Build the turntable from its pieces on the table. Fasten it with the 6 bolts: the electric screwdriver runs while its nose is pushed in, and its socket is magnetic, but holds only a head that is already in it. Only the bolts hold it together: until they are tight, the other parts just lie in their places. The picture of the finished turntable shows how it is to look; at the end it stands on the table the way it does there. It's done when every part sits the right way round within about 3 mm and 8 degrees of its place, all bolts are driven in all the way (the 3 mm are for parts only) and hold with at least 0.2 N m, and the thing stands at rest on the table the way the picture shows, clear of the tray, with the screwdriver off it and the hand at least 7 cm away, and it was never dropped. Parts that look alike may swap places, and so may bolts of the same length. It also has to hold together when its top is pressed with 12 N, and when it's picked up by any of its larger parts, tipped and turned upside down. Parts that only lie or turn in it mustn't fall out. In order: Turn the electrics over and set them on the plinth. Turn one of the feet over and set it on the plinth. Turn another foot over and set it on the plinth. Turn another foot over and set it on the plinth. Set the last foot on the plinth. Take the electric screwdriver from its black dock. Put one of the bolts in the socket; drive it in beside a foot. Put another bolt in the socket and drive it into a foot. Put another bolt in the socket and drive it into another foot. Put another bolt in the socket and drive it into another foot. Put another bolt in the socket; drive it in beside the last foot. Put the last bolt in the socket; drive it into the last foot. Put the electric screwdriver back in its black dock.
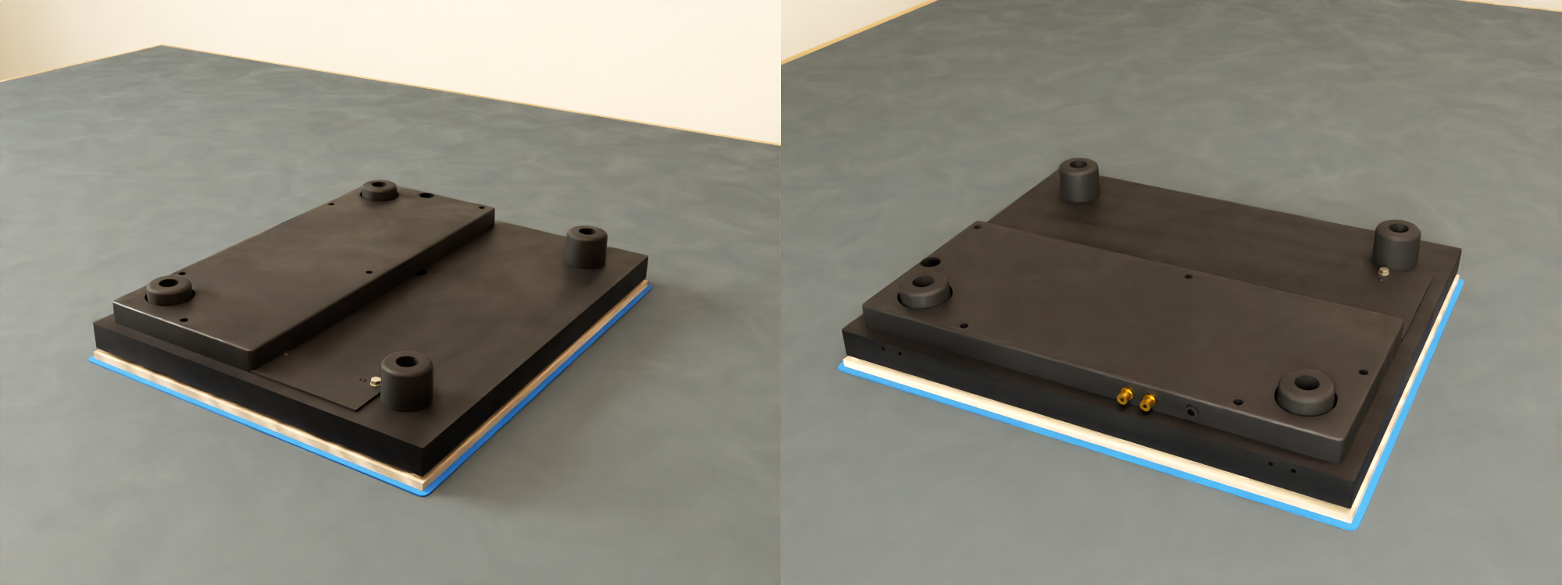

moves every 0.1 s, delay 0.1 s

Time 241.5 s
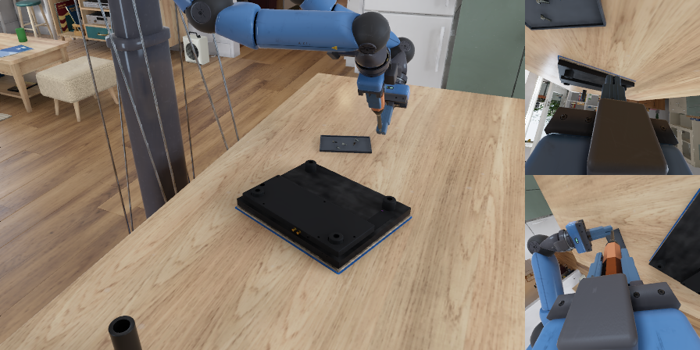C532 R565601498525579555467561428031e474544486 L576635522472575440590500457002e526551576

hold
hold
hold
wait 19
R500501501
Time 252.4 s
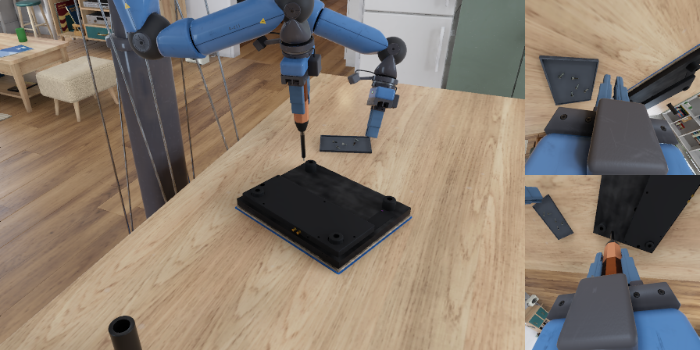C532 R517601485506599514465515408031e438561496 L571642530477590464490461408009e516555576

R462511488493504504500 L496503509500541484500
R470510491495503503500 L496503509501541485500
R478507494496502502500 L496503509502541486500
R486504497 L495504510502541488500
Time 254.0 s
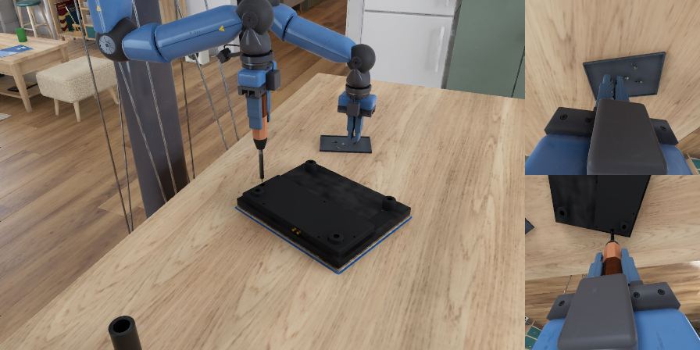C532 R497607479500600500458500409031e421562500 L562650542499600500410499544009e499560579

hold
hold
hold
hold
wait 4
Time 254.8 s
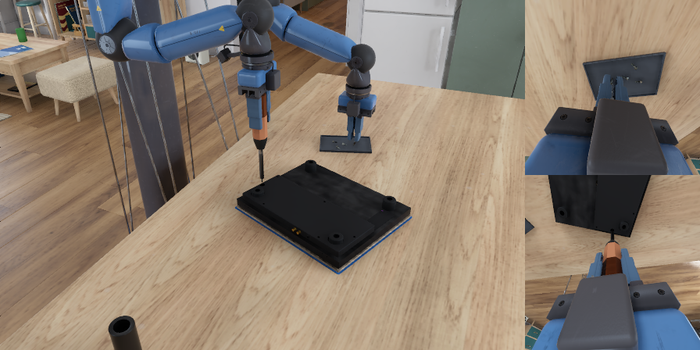C532 R497607479500600500458500409031e421562500 L562650542499600499410499544009e499560579

hold
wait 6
R500500501
R500501501
R500503501
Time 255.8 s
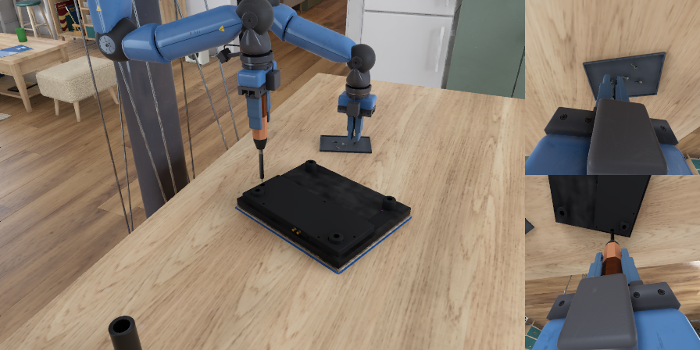C532 R497607479500600500458500409031e421562500 L562650542499600499410499544009e499560579

R500504501
R500504500
R499504499
R500504499
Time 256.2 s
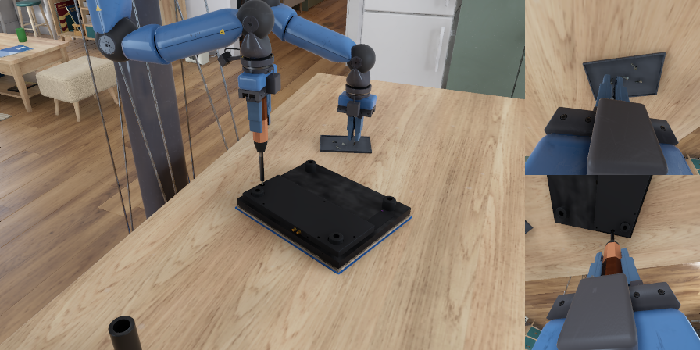C532 R497609480500600500458500409031e420562500 L562650542499600499410499544009e499560579

R500503500
R500502500
R499502500
R499502501
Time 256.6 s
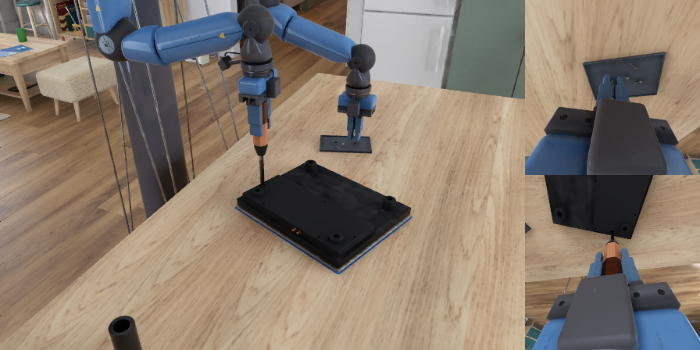C532 R497611479500600500458500409031e420562500 L562650542499600499410499544009e499560579

R499501501
R499500500
R500500499
hold
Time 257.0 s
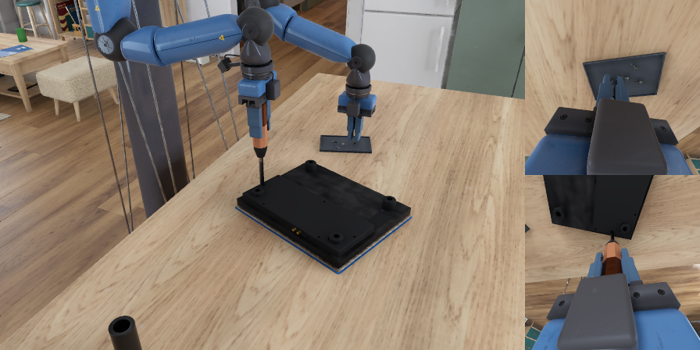C532 R497612479500600500458500409031e420562500 L562650542499600499410499544009e499560579

R499499499
hold
hold
R500499501
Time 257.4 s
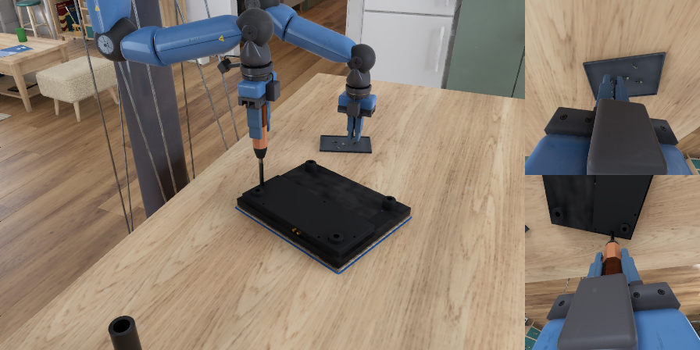C532 R496612479500600501458501409031e420562500 L562650542499600499410499544009e499560579

hold
hold
hold
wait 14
R500501500
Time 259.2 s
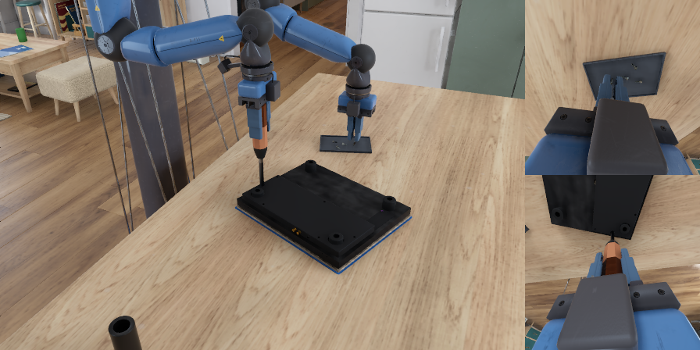C532 R497612479500600500458500409031e420562500 L562650542499600499410499544009e499560579

R500504500
R500505500
R500505500
R500507500
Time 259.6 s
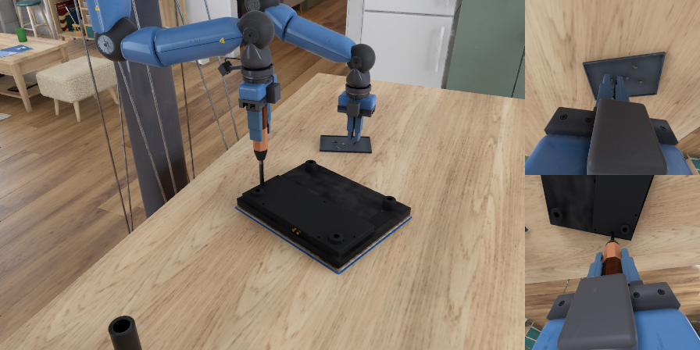C532 R497614479500600500458500409031e420562500 L562650542499600499410499544009e499560579

R500507500
R500498500
hold
hold
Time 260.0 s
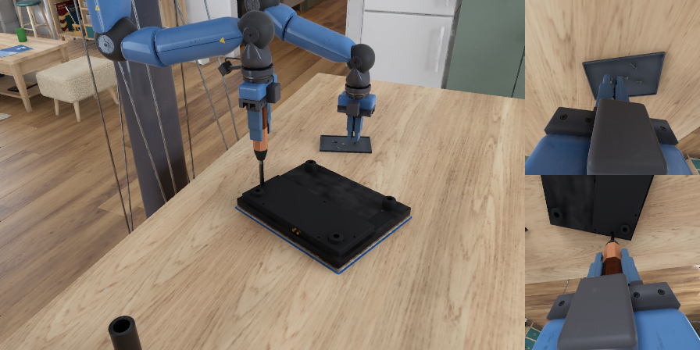C532 R497613479500600500458500409031e420562500 L562650542499600499410499544009e499560579

hold
R500501500
hold
hold
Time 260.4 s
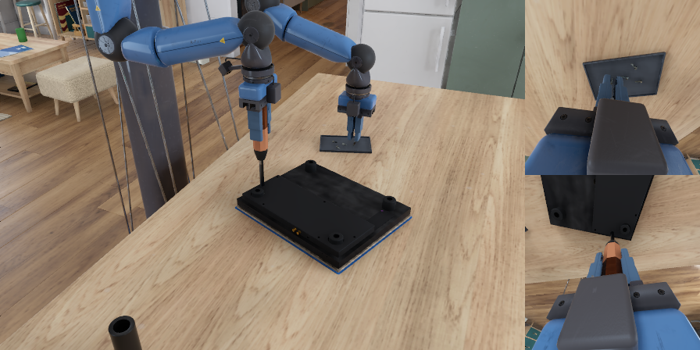C532 R497614479500600500458500409031e420562500 L562650542499600499410499544009e499560579

hold
hold
hold
hold
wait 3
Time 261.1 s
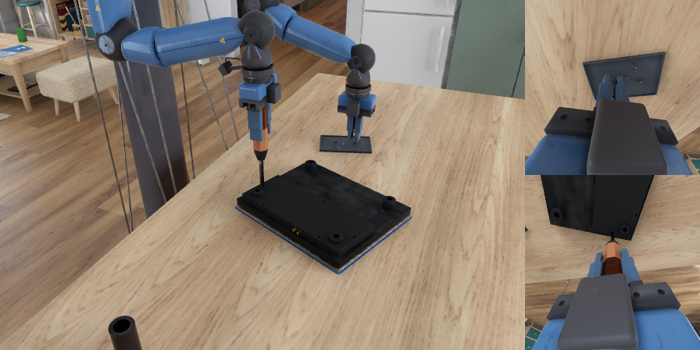C532 R497614479500600500458500409031e420562500 L562650542499600499410499544009e499560579

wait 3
R500502500
R500503500
R500503500
R500503500
R500503500
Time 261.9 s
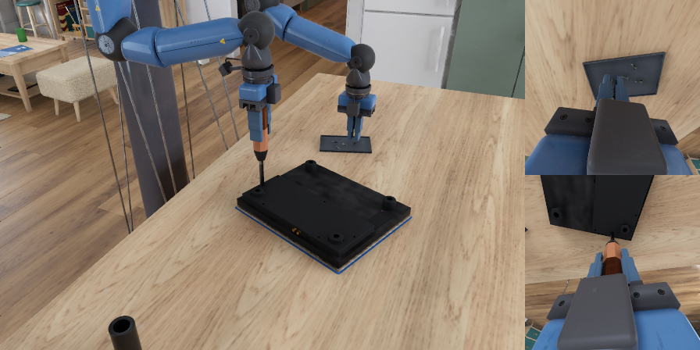C532 R497614479500600500458500409031e420562500 L562650542499600499410499544009e499560579

R500504500
hold
hold
R500503500
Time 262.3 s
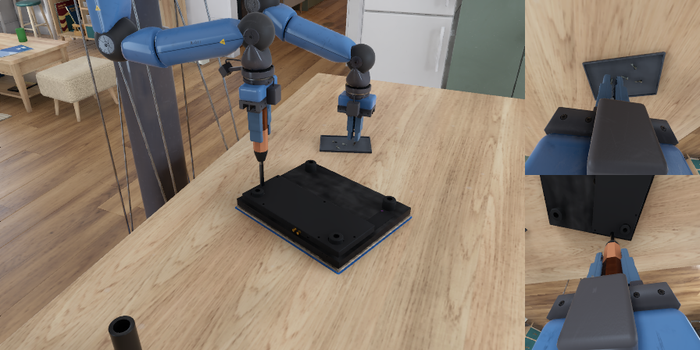C532 R497614479500600500458500409031e420562500 L562650542499600499410499544009e499560579

R500504500
hold
hold
R500504500
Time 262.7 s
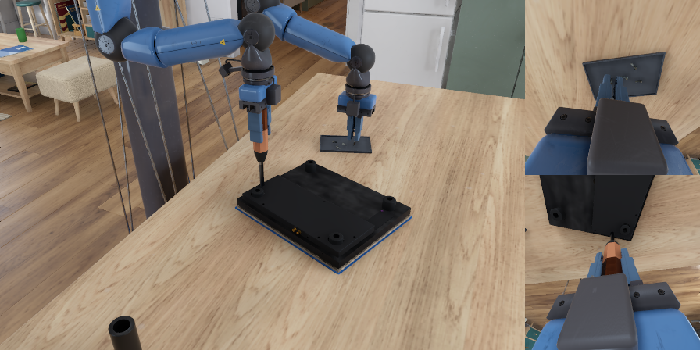C532 R497615479500600500458500409031e420562500 L562650542499600499410499544009e499560579

hold
hold
hold
R500504500
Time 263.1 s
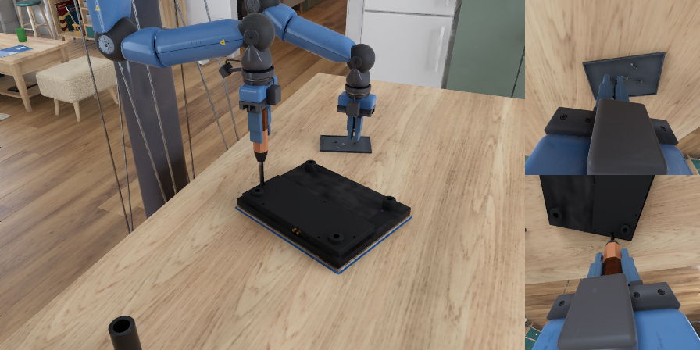C532 R497615479500600500458500409031e420562500 L562650542499600499410499544009e499560579

hold
hold
hold
hold
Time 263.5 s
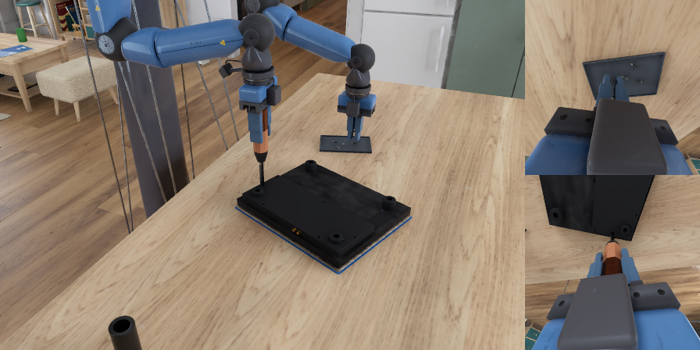C532 R497615479500600500458500409031e420562500 L562650542499600499410499544009e499560579

hold
hold
R500504500
hold
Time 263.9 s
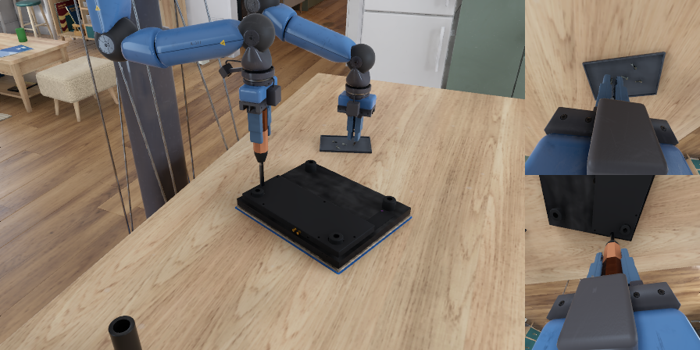C532 R497615479500600500458500409031e420562500 L562650542499600499410499544009e499560579

R500504500
hold
R500504500
hold
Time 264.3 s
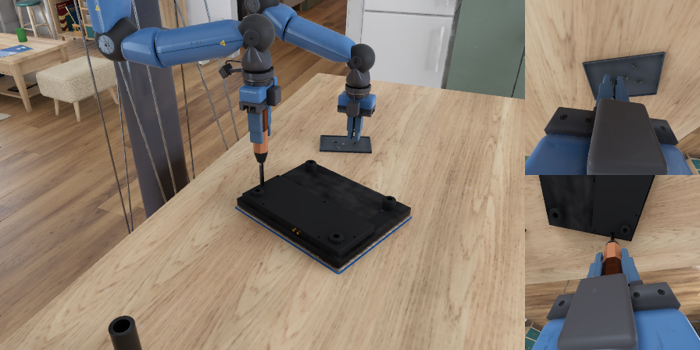C532 R497615479500600500458500409031e420562500 L562650542499600499410499544009e499560579

R500505500
hold
R500504500
hold
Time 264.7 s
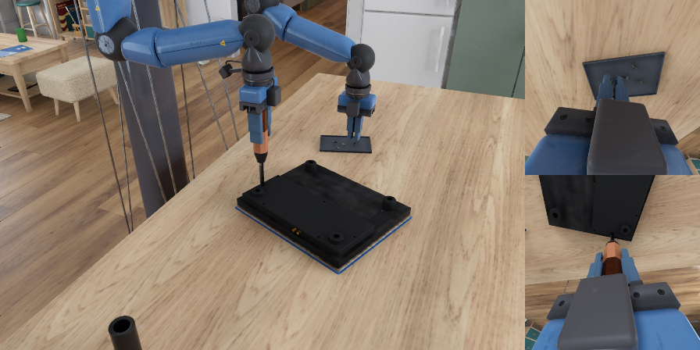C532 R497615479500600500458500409031e420562500 L562650542499600499410499544009e499560579

hold
R500504500
hold
hold
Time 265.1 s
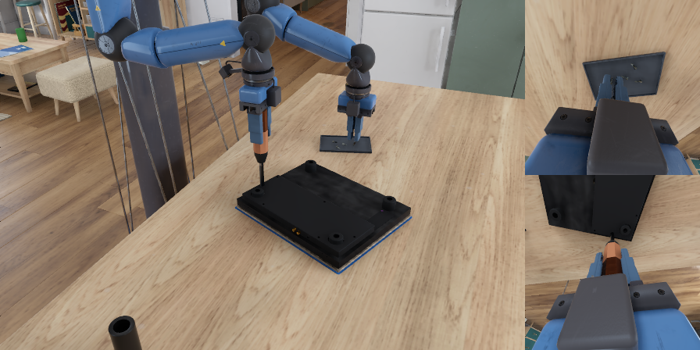C532 R497615479500600500458500409031e420562500 L562650542499600499410499544009e499560579

R500505500
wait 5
R500504500
hold
hold
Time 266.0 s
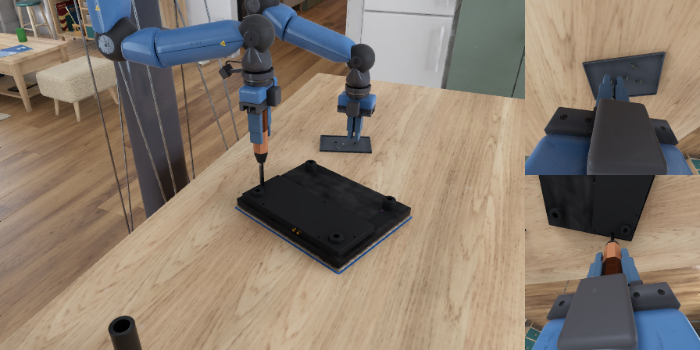C532 R497615479500600500458500409031e420562500 L562650542499600499410499544009e499560579

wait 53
R500502500 L500502500
R499499500 L500504500500501500500
R499494500 L500506500500503500500
R500488500 L499509500500504500500
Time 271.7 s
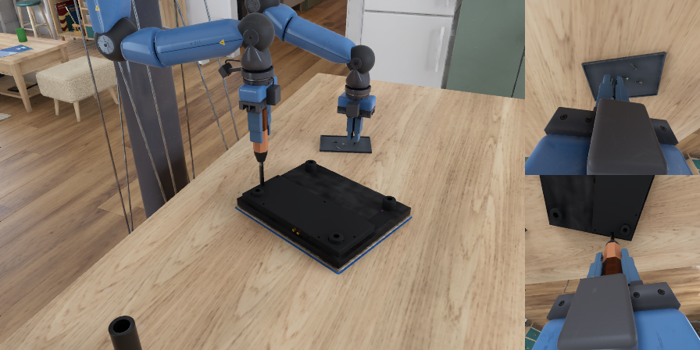C532 R497614479500600500458500409031e420562500 L562651542499600499411499545009e499560579

R500481500 L499509500500503500500
R499476500 L499507501
R498477500 L500506501
R499479500 L500506500
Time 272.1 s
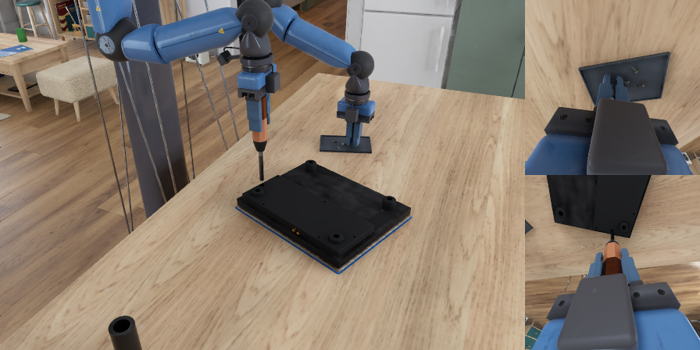C532 R496606479500600500458500409031e420562500 L562655543499600500412499548009e500560578

R500485500 L501504499
R501492499 L500503500
L500502501
hold
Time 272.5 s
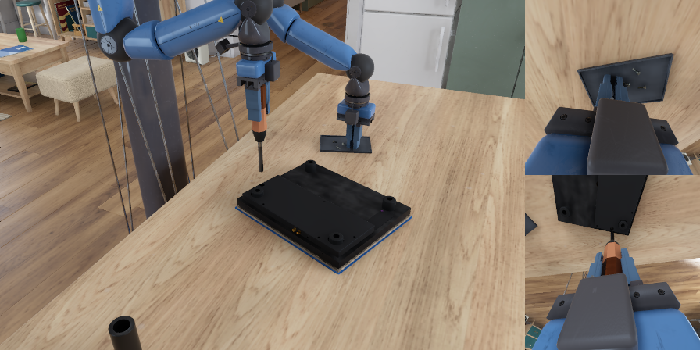C532 R497601479500600500458500409031e422562500 L562656542499600500412499548009e501560578

L500502501500500500491
R500499501
hold
hold
hold
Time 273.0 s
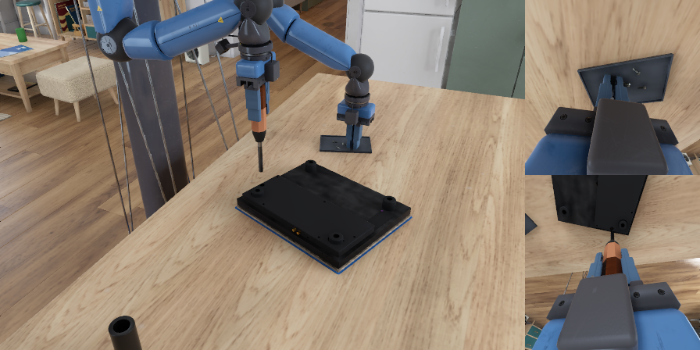C532 R496601479500600500458500409031e422562500 L562656542499600499412500548008e501560578

hold
hold
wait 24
R503499501 L498500501
R508499502501499500500 L498498501
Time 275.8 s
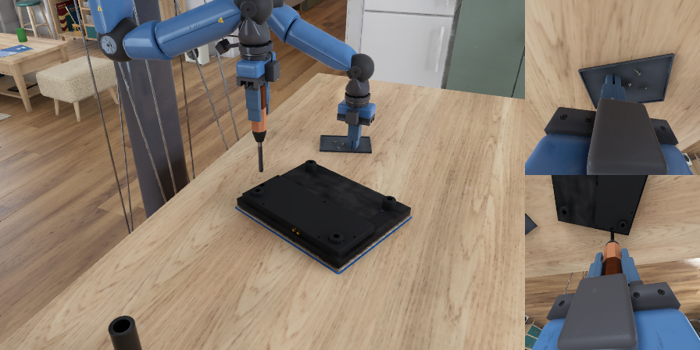C532 R496602479500600500458500409031e422562500 L562656542499600499412500548002e501560578

R515498503503499499500 L500495500500498500500
R523497504505498497500 L503491499499494501500
R533497505507498496500 L504487497498489503500
R542497506509497496500 L506484495498482504500
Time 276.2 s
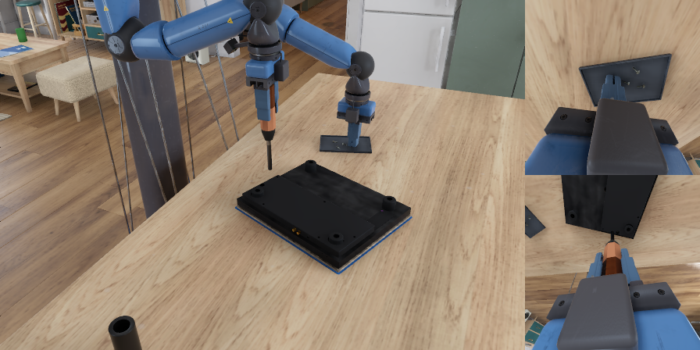C532 R503601480502600505460505409031e427562498 L562654542499600499410499544002e501560578

R547497507510497495500 L507485494497474505500
R549496508511498494500 L507488493496466507500
R550495509512499493500 L507490492496461509500
R551494511513500493500 L508491491496459510500
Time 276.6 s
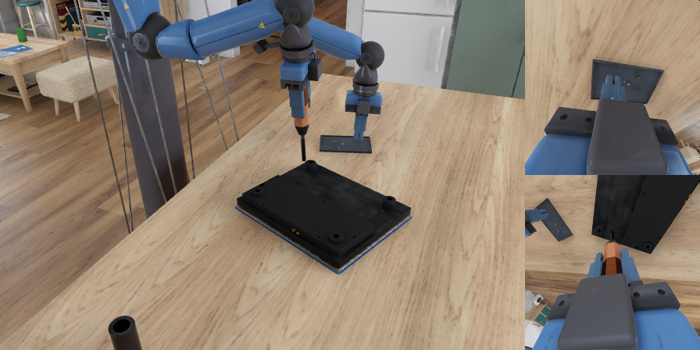C532 R523601483508598520464522409031e443559494 L565648540492599492401492508002e504559578

R550495513513501493500 L508493491497459511500
R549496513513502494500 L508495492498459512500
R546497514514502494500 L508496493498459513500
R543497516513503495500 L507497493498459514500
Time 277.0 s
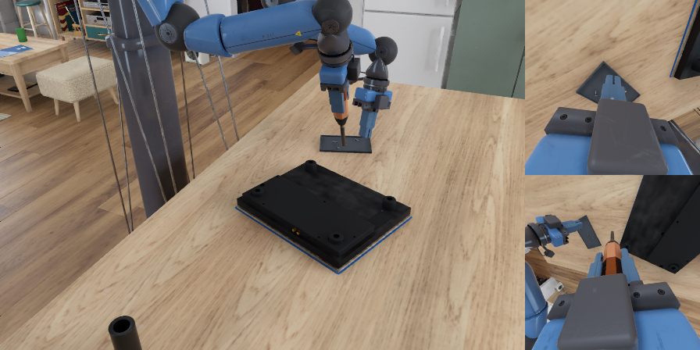C532 R545600488518591538466542416031e458554489 L569645535483597480418475449002e511557576

R537498516511503496500 L507498494499459515500
R530499514509502497500 L505498494500460516500
R521500512507502498500 L504498494500460517500
R512501509504501498500 L504498493501461518500
